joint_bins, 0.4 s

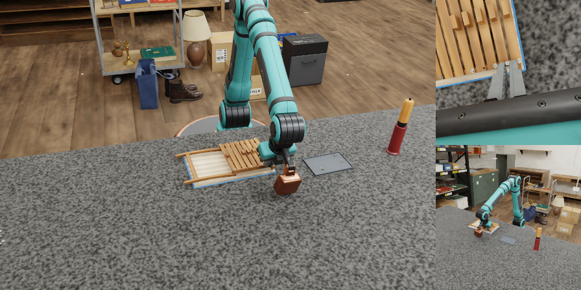R joints 23 13 104 -2 89 -6, 603 -236 43, -43 13 -90, 28 96 0, 6. Base. Camera 1378 -929 855, -69 43 -58, 53 85 0

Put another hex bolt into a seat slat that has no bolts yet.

128 128 128 128 128 128 49 128 128 128
